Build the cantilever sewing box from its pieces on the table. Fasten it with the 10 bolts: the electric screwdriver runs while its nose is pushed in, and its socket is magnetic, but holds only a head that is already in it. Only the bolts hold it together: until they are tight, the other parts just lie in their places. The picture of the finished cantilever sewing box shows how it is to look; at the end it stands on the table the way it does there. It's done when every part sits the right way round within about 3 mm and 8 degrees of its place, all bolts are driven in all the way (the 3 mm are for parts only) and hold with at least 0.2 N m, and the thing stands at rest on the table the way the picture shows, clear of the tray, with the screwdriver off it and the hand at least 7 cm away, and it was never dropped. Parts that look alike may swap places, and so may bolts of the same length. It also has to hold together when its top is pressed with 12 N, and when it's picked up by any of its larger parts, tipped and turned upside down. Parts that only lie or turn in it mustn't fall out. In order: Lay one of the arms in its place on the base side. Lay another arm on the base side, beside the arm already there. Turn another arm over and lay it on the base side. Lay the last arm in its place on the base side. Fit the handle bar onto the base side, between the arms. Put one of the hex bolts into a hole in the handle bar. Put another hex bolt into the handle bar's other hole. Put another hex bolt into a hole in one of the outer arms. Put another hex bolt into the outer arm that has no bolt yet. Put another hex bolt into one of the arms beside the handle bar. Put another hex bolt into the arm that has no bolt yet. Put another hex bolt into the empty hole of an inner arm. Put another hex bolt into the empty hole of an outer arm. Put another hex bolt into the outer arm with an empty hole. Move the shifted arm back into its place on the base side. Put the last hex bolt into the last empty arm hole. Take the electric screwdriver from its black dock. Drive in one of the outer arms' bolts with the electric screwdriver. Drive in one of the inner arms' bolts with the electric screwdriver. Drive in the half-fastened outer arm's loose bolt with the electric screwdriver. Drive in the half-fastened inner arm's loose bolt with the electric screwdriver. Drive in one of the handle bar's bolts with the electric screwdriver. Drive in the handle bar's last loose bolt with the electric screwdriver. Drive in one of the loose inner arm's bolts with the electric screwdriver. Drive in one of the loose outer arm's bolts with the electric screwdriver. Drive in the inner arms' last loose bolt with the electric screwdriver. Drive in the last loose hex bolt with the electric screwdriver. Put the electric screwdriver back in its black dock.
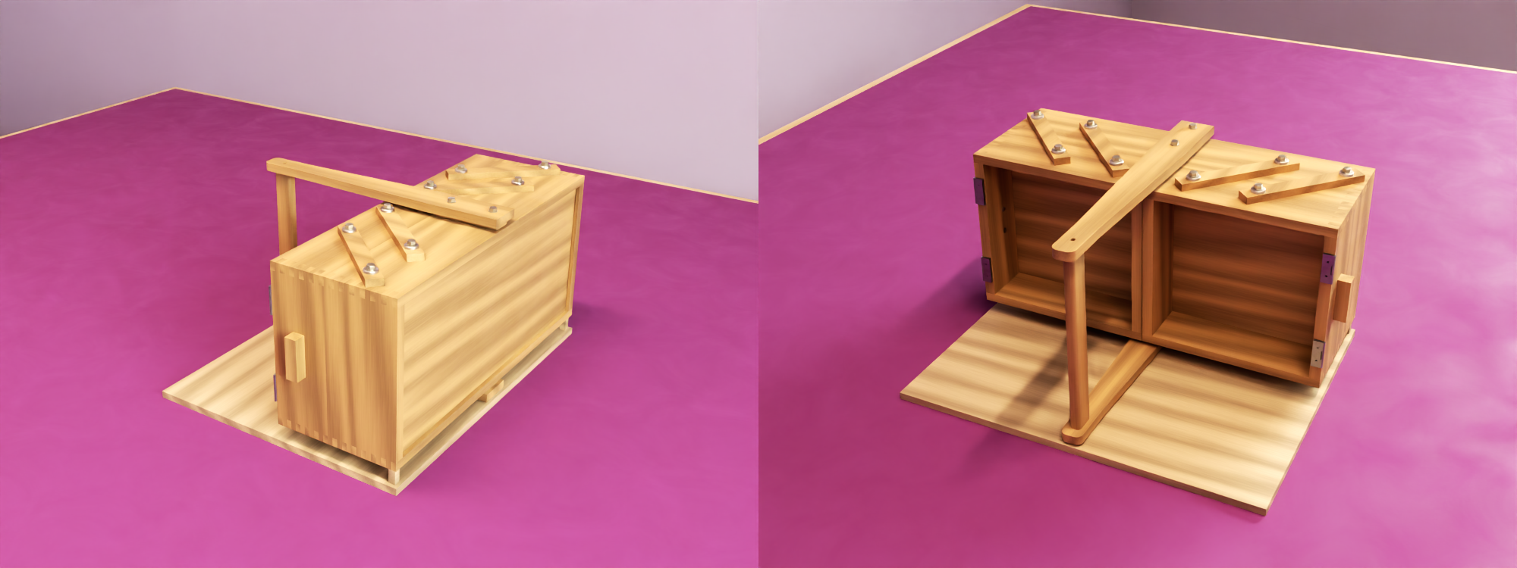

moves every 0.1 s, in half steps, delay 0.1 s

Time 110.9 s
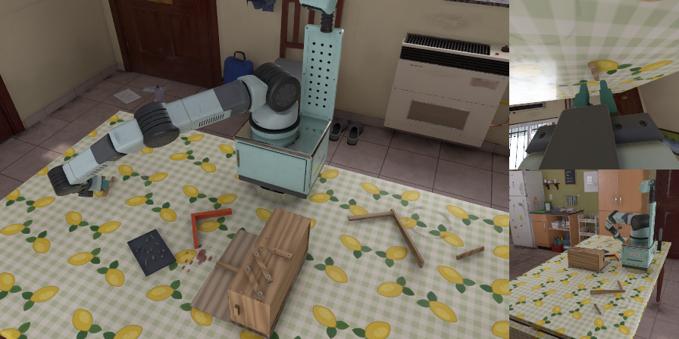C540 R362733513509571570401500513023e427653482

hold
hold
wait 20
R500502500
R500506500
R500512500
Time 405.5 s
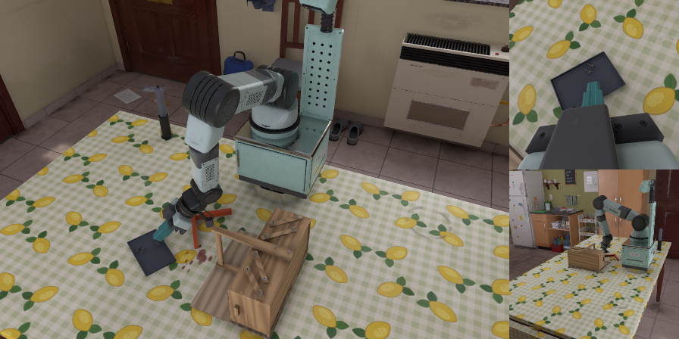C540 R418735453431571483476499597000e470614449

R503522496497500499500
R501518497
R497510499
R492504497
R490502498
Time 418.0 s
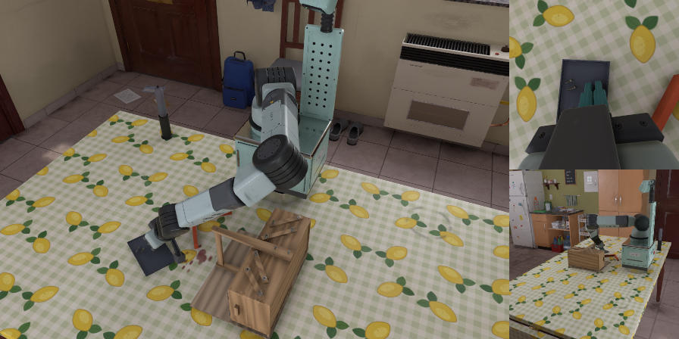C540 R416741454458582538567500574007e508646433

R505484497501500497500
R512478492501498493500
R518470483500496487500
R527466477499494483500
R538466469498490477500
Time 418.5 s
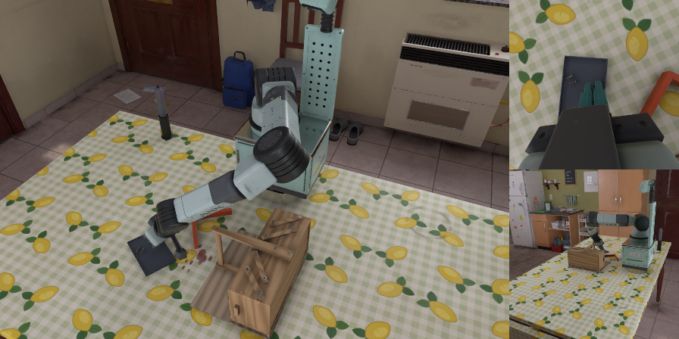C540 R419735452462585537565496576007e508641433

R548472465498488472500
R549470459498488468500
R550470457497488466500
R550470457496486467500
R549472458495486469500
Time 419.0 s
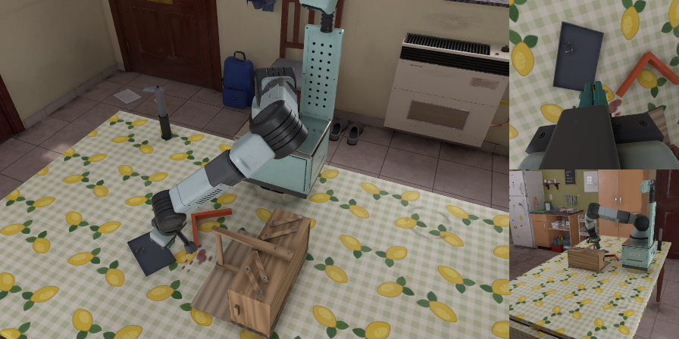C540 R431727442482593532553481582007e507626436

R549472458495488469500e486464513
R549472458494486468500
R551472458492486468500
R551470458490486469500
R549470459490486469500
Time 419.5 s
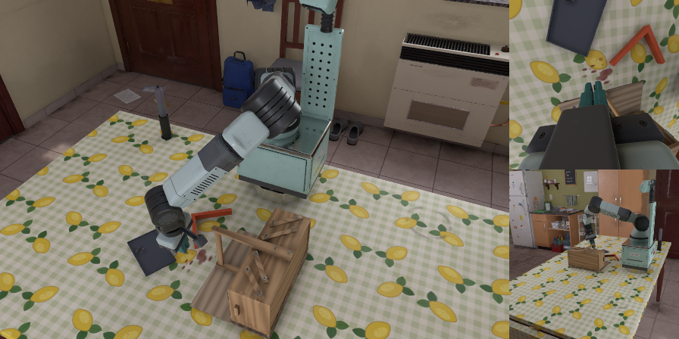C540 R445719431506597526536474590007e503615440

R551468458490486469500
R549468459490486469500e485482509
R549468459488486470500
R549468459488488470500
R548468460486488471500
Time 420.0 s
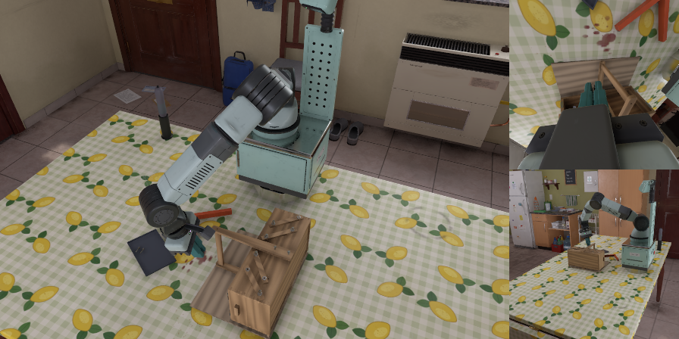C540 R458711420529594519517476596007e498608443

R549468459486486471500
R549468459485486472500
R551468458485488472500
R551466458484488470500
R549468459485490472500
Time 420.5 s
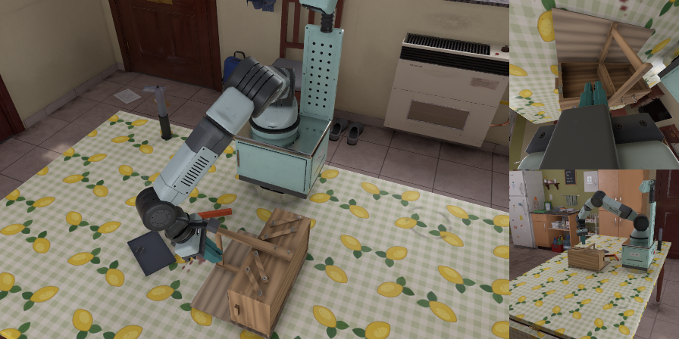C540 R471702409550586512500487599007e493605445

R543474465485492476500
R535484471486492480500e494508496
R527492477491494485500
R516500486494496492500
R508504494496498495500
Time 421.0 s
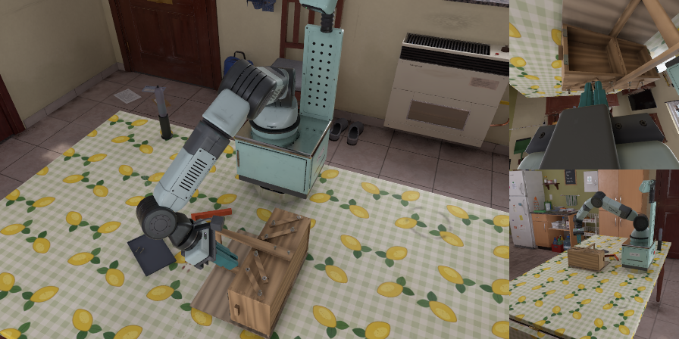C540 R481697401565576507491499600007e490607445

R503506496
hold
hold
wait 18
R505502502
R512504503
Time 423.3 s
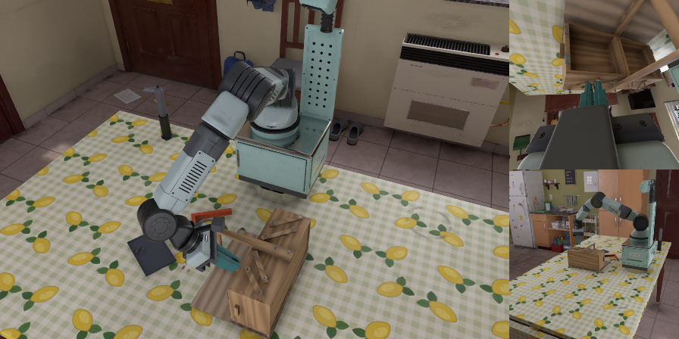C540 R481698400565575506491500600007e490607445

R521508503
R527510505
R521510503
R512508501
R504506500
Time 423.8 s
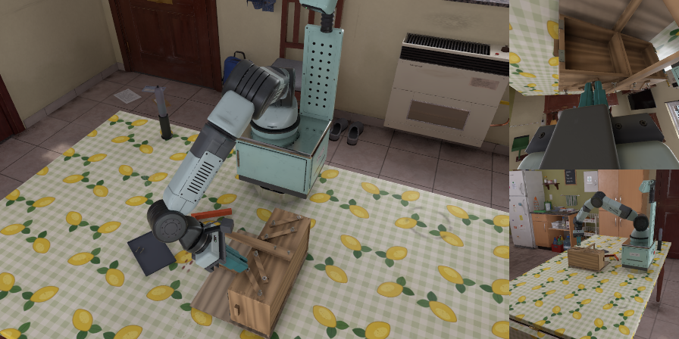C540 R486700401565575506491500600007e492606445

R503504501
R500504500
hold
R499502498
R501502497
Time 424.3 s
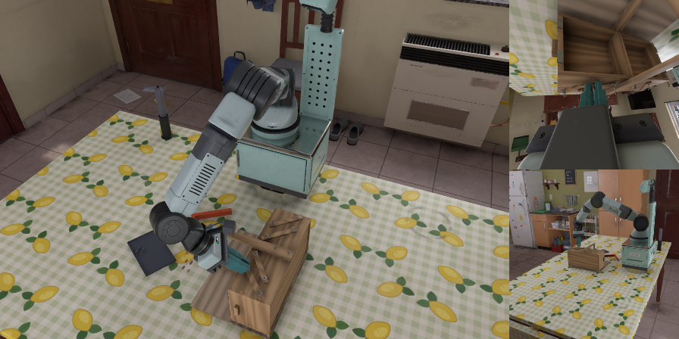C540 R487701401566575506490500600007e492607445

R502502499
R501502502
hold
R498504501
R499504498
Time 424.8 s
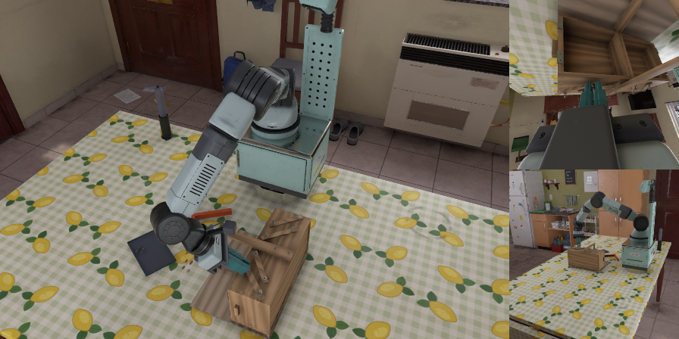C540 R487702401565575506491500600007e493607445

hold
R500500500
hold
hold
R500500500500500500514
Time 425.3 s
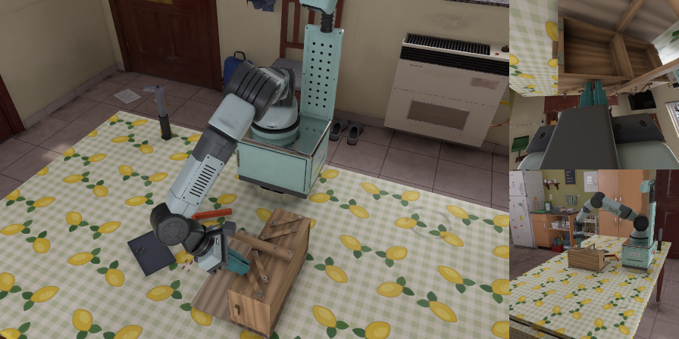C540 R487702401565575506491500600007e492607444

R500500500500500500507
hold
hold
hold
hold
